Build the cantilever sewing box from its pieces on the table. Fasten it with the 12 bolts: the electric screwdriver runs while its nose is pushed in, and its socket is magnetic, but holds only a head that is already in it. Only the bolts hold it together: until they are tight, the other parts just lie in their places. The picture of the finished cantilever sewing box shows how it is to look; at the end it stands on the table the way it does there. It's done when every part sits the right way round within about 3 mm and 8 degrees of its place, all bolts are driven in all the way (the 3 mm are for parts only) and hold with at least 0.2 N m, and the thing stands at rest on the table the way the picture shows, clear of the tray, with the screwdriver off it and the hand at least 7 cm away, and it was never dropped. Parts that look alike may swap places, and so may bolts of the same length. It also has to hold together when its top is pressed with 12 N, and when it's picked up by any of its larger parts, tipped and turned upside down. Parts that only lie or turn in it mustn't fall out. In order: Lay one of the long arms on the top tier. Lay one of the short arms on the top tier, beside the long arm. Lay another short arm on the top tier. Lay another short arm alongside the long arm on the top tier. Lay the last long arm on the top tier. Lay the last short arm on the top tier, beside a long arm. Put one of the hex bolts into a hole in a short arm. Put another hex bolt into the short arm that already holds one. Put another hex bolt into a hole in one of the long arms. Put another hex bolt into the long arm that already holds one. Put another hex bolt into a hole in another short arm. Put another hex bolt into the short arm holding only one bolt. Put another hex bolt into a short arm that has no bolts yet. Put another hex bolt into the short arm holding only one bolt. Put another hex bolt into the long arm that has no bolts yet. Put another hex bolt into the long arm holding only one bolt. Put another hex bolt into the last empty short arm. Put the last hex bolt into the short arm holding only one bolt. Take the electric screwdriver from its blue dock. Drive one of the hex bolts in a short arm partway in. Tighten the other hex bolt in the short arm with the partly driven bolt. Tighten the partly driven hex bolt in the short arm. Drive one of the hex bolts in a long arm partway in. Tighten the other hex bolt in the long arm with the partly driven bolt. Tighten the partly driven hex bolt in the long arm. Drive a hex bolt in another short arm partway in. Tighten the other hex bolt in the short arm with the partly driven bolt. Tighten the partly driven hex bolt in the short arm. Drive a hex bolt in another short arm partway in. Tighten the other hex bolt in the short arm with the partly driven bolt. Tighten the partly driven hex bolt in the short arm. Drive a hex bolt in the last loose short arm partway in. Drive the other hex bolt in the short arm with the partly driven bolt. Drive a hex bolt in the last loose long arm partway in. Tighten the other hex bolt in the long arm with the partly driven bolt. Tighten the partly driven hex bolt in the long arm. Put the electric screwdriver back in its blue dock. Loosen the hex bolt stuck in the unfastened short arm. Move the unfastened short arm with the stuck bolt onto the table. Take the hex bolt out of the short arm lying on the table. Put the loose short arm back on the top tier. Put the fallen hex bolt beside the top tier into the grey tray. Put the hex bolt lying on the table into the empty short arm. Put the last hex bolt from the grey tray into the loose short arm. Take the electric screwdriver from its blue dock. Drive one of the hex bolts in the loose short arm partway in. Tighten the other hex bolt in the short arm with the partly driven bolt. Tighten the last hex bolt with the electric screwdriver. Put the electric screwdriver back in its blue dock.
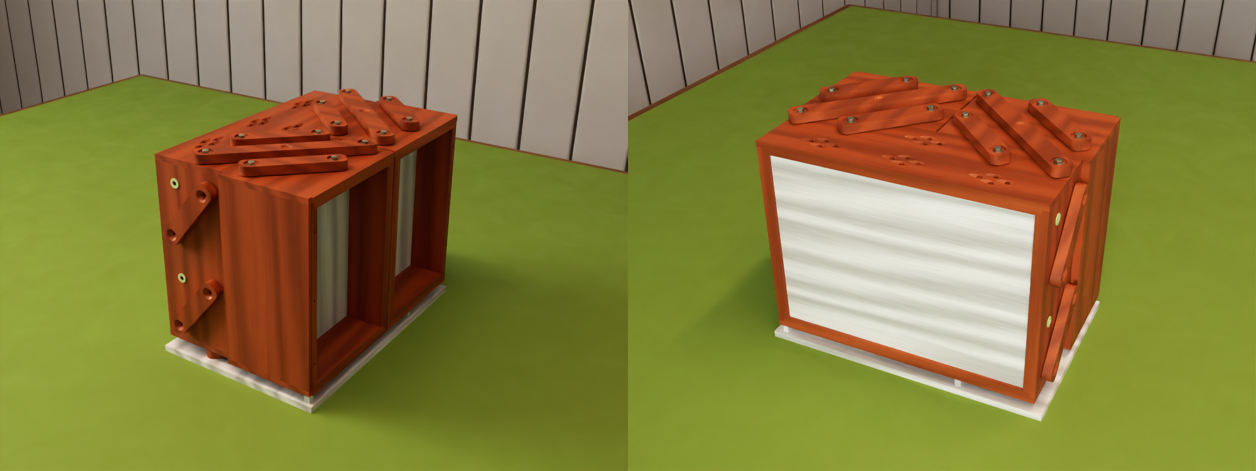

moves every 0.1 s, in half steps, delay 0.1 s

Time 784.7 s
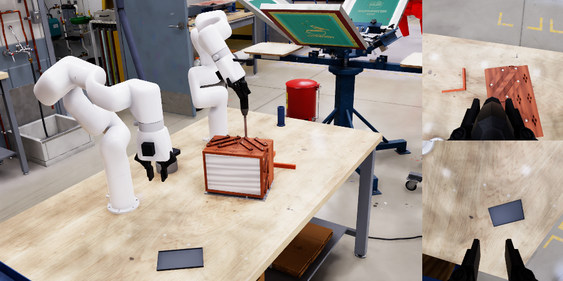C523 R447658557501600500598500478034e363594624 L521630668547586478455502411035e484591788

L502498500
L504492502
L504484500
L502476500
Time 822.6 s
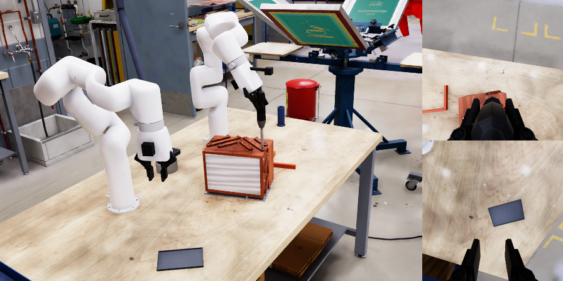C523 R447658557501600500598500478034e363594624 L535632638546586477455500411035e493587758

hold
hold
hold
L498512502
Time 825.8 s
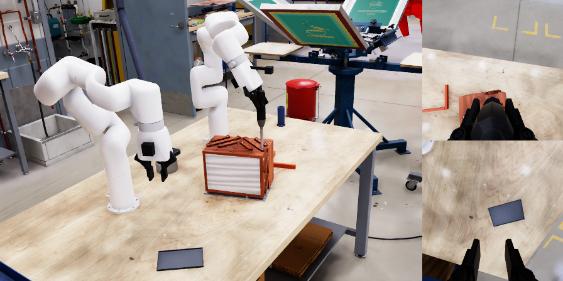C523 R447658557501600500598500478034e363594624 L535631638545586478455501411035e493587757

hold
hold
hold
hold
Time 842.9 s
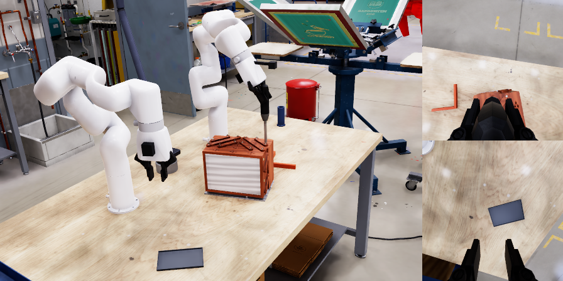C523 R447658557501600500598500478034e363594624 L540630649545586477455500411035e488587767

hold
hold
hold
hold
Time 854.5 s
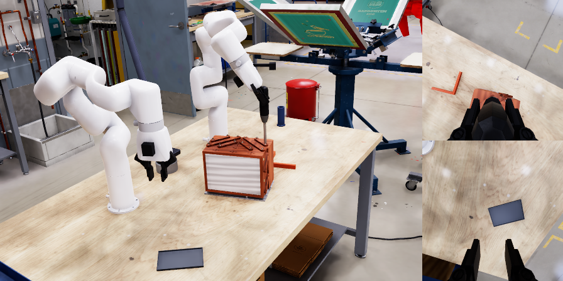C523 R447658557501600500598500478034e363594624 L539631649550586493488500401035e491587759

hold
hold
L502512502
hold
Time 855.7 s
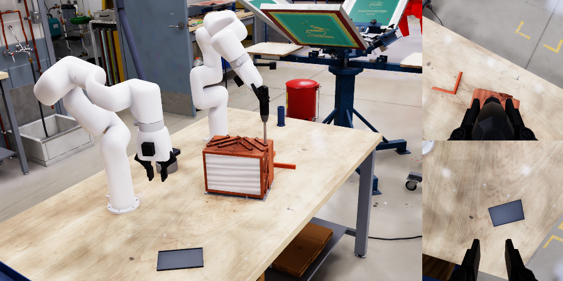C523 R447658557501600500598500478034e363594624 L539631649550586494488500401035e492587758

hold
hold
hold
L500500500
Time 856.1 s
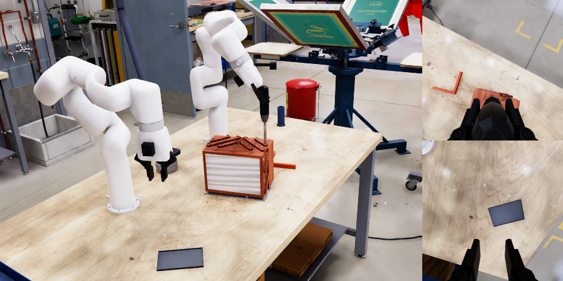C523 R447658557501600500598500478034e363594624 L539631649550586494488500401035e492587758

hold
L500502500
L500508502
L500514502
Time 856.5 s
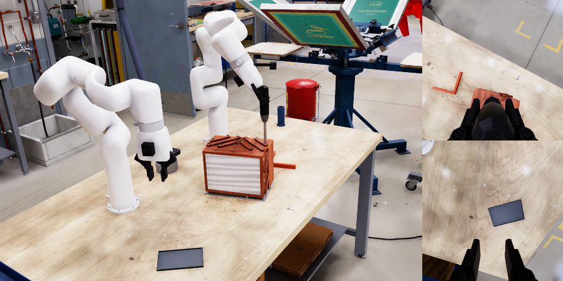C523 R447658557501600500598500478034e363594624 L539631649550586494488500401035e492587758

L500514504
L500514502
hold
hold
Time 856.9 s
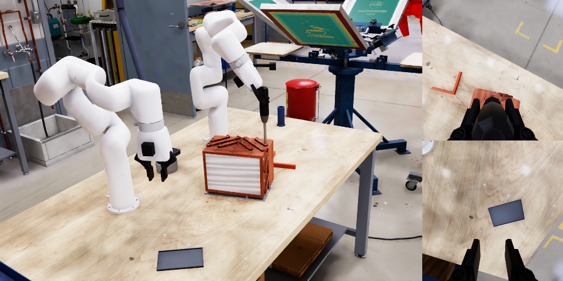C523 R447658557501600500598500478034e363594624 L539631649550586493488500401035e491587759

L502512502
hold
hold
hold
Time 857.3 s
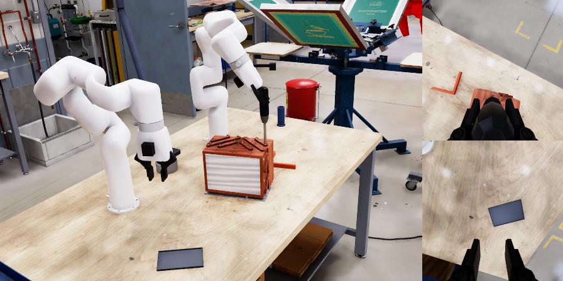C523 R447658557501600500598500478034e363594624 L539632649550586493488500401035e491587759

hold
hold
L500504500
L502498498
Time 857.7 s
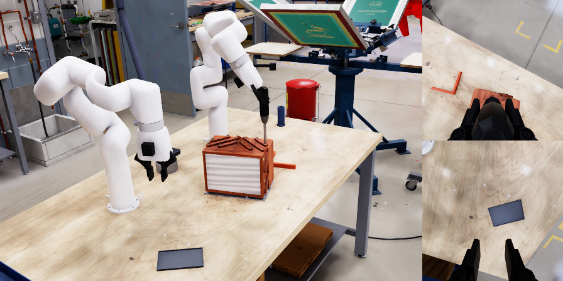C523 R447658557501600500598500478034e363594624 L539632649550586493488499401035e491587759

L502496498
L502496498
hold
hold
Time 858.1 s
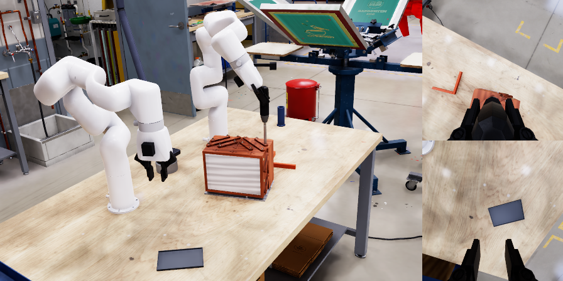C523 R447658557501600500598500478034e363594624 L539631649550587494488500401035e492587758

hold
hold
hold
hold
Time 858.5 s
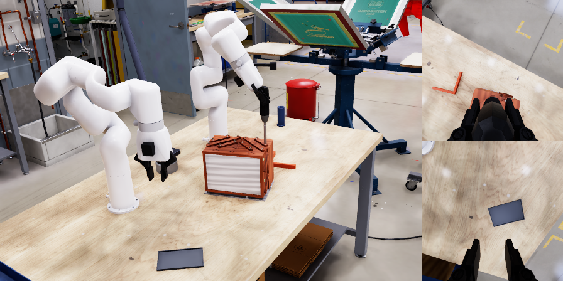C523 R447658557501600500598500478034e363594624 L539631649550587494488500401035e492587758

L500492500
L500482500
L498472502500502498500
L495464509500506498500
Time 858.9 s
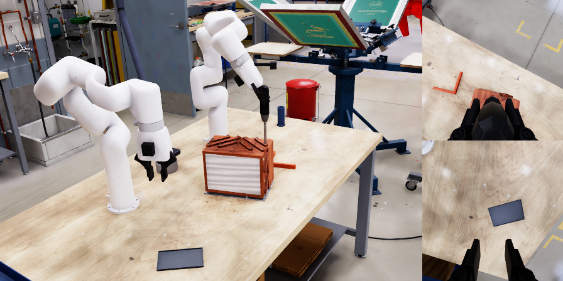C523 R447658557501600500598500478034e363594624 L540629649550586494488500401035e492587758

L488474521500516500500
L484480538500526500500
L481486548500532500500
L477492552500534500500
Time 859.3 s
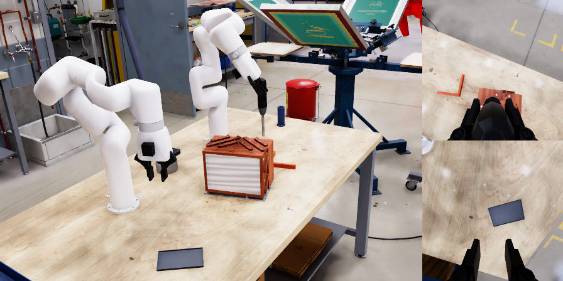C523 R447658557500600500598500478034e363594624 L537624654549586488475501403035e489586764

L480496546500530500500
L485498536500524500500
L490498523500516502500
hold
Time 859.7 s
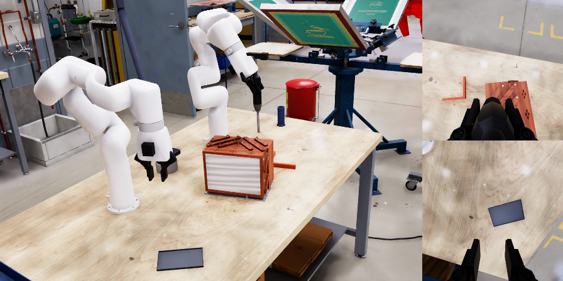C523 R447658557500600500598500478034e363594624 L533624663546586478456501410035e483588779

L498498502500502500500
hold
hold
L500498500
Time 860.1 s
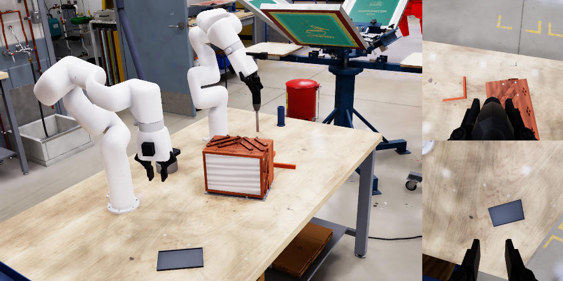C523 R447658557501600500598500478034e363594624 L533624664545586477454500411035e483589781

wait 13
L498504502
L496510504
L496516504
L496514504
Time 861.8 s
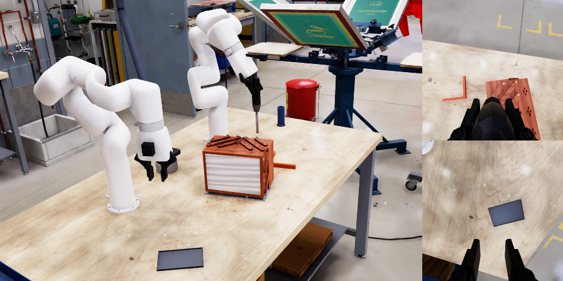C523 R447658557501600500598500478034e363594624 L533626664545586477455500411035e482589781

L496514502
L498512500
L500510500
L500508502
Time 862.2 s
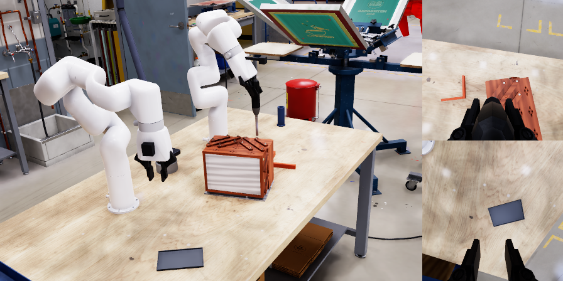C523 R447658557501600500598500478034e363594624 L532629664545586477454500411035e482589782

L500504500
L500504500
L500504500
L500504500
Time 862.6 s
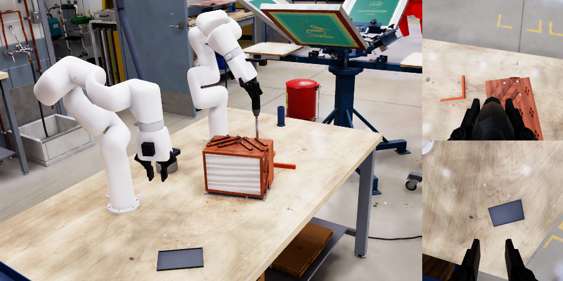C523 R447658557501600500598500478034e363594624 L533630664546586477454500411035e482589782

L498506500
hold
hold
hold
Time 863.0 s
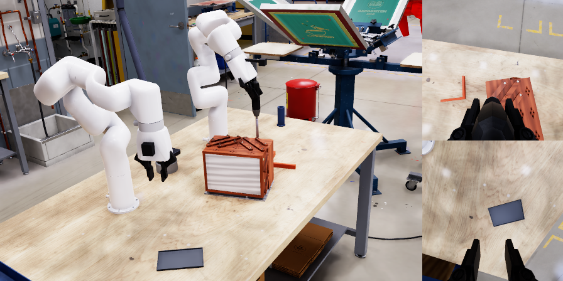C523 R447658557501600500598500478034e363594624 L532630664546586477454501411035e482589783

L500504500
hold
hold
hold
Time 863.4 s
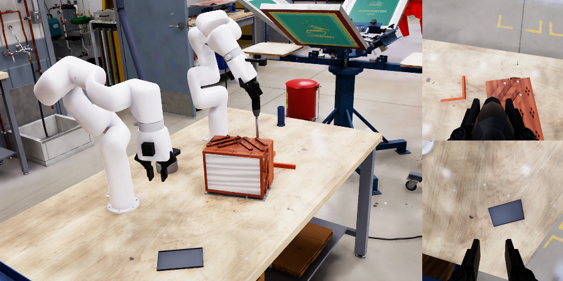C523 R447658557501600500598500478034e363594624 L532630664546586477454501411035e482589783

hold
L500502500
hold
hold
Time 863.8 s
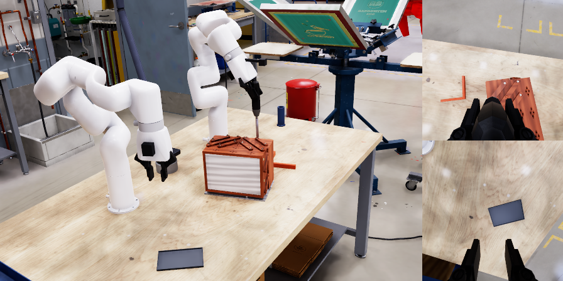C523 R447658557501600500598500478034e363594624 L533630664546586477454501411035e482589783

hold
hold
hold
hold
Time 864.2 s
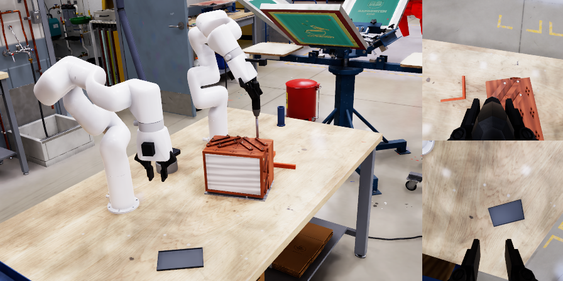C523 R447658557501600500598500478034e363594624 L533630664546586477454501411035e482589783

Le514498501
hold
hold
hold
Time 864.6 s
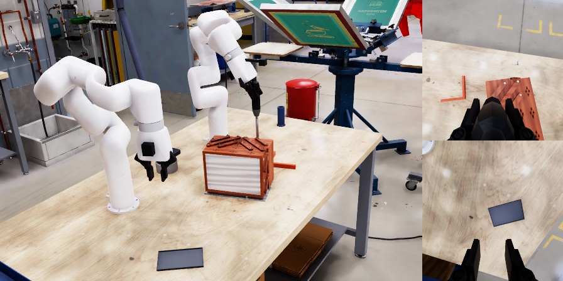C523 R447658557501600500598500478034e363594624 L533630664546586477454501411035e483589783

hold
hold
hold
L500500500
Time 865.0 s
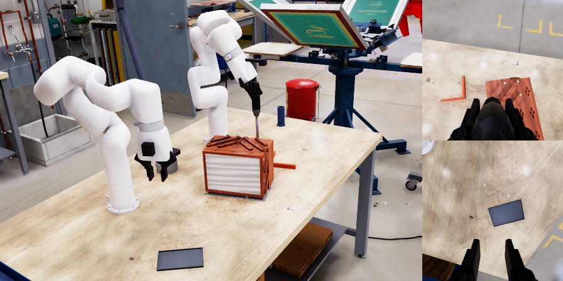C523 R447658557501600500598500478034e363594624 L533630664546586477454501411035e483589783

hold
hold
hold
hold
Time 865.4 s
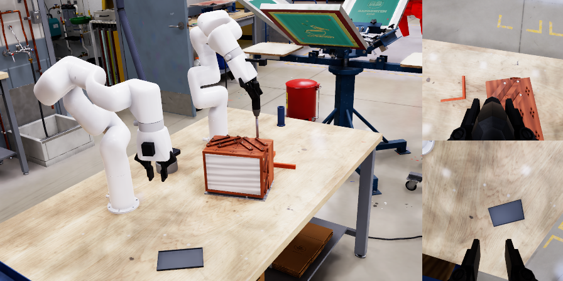C523 R447658557501600500598500478034e363594624 L533630664546586477454501411035e483589783

hold
hold
hold
hold
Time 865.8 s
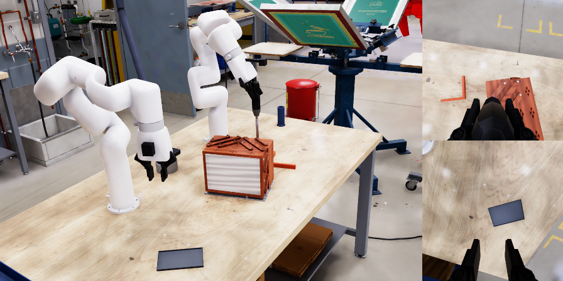C523 R447658557501600500598500478034e363594624 L533630664546586477454501411035e483589783

L498500500
L496500498
hold
L494502499
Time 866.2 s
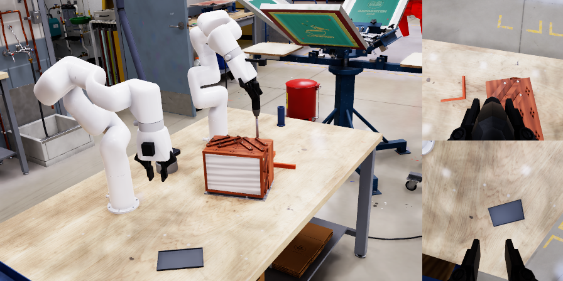C523 R447658557501600500598500478034e363594624 L532630664546586477455501411035e483589783

hold
hold
hold
L498502500
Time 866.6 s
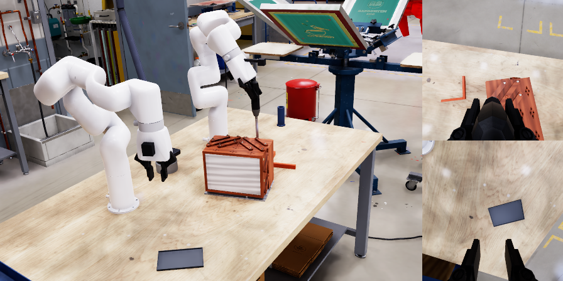C523 R447658557501600500598500478034e363594624 L532630664547585477455501411035e483589783

L500502502
hold
L502500502
hold
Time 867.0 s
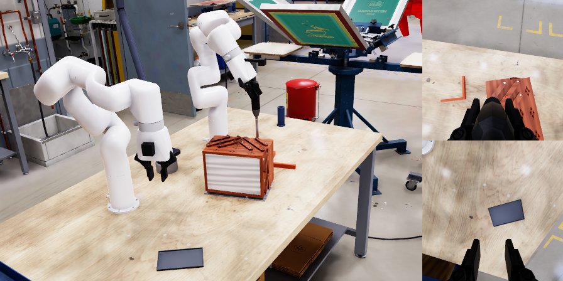C523 R447658557501600500598500478034e363594624 L532630664547585477454501411035e483589783

L500502500
L498502498
hold
L496500498
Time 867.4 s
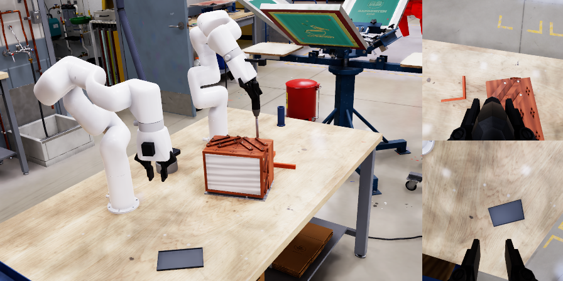C523 R447658557501600500598500478034e363594624 L532630664547585477455501411035e483589783

hold
hold
hold
L500502500
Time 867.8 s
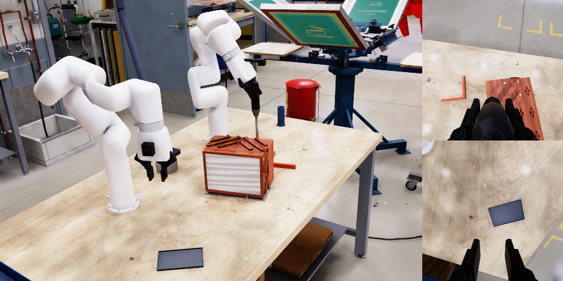C523 R447658557501600500598500478034e363594624 L532630664547585477454501411035e483589783

hold
hold
Le510498501
hold
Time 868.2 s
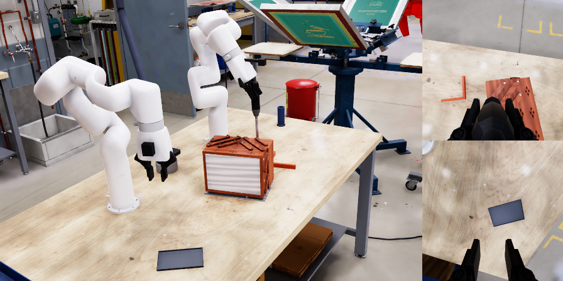C523 R447658557501600500598500478034e363594624 L532630664547585477454501411035e483589783

hold
hold
hold
L498500500
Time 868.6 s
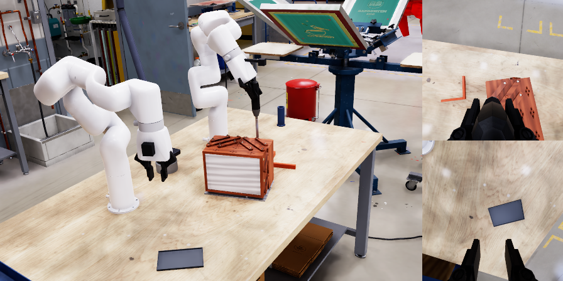C523 R447658557501600500598500478034e363594624 L532630664547585477455501411035e484589783

hold
hold
hold
hold
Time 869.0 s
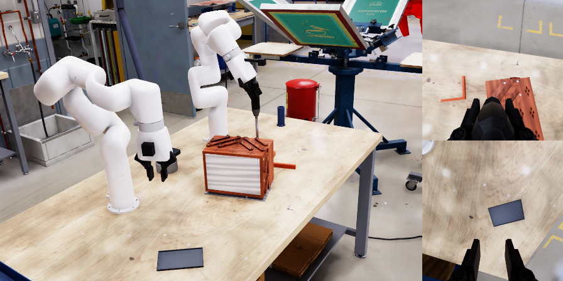C523 R447658557501600500598500478034e363594624 L532630664547585477454501411035e484589783

hold
hold
hold
hold
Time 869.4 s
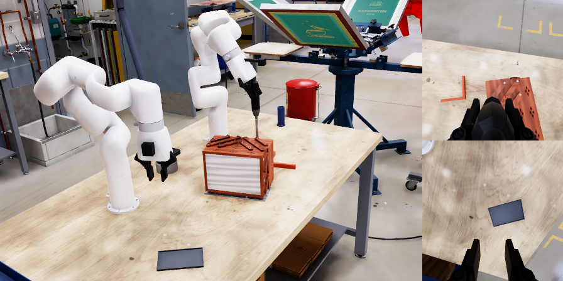C523 R447658557501600500598500478034e363594624 L532630664547585477454501411035e484589783

hold
L500502500
L502502500
hold
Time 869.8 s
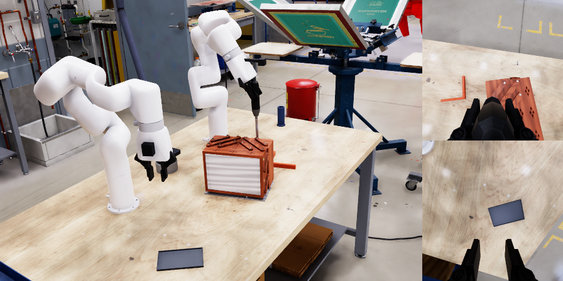C523 R447658557501600500598500478034e363594624 L532630664547585477454501411035e484589783

hold
hold
L498500500
hold
